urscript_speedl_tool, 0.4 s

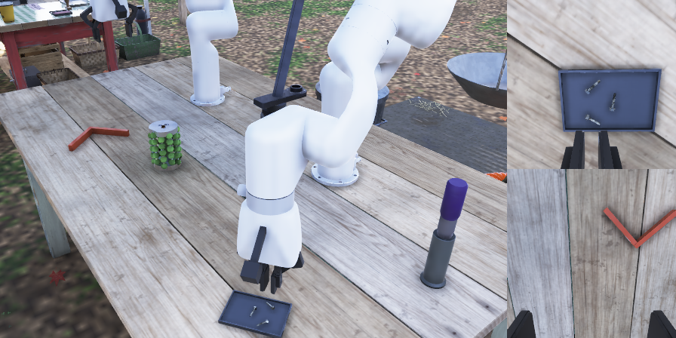R -420 354 1397, 0 100 0, -81 0 -58, 89. L 26 566 597, 1 100 -5, -94 3 33, 12. Camera 644, 0 51 86, 100 0 0

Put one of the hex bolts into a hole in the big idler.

speedl(in_tool([0.000, 0.000, 0.000, 0.00, 0.00, 0.00]), a=5) # right
rq_move(0) # right
speedl(in_tool([0.005, -0.009, 0.010, 0.04, 0.05, -0.71]), a=5) # left
rq_move(221) # left
